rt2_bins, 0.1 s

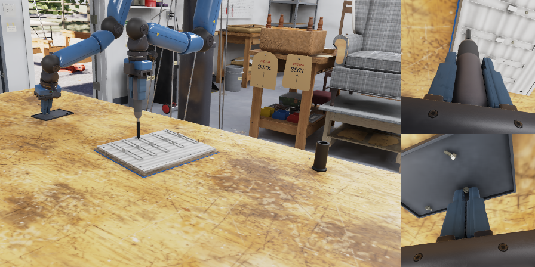R 473 -369 781, -4 -34 -94, 99 -12 0, 6. L 466 161 937, 0 1 -100, 13 99 1, 31. Base. Camera 1426 1058 1244, -79 -52 -32, -56 83 5

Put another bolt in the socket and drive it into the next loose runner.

0 128 128 128 128 128 128 238 129 128 128 128 128 128 255 128 128 128
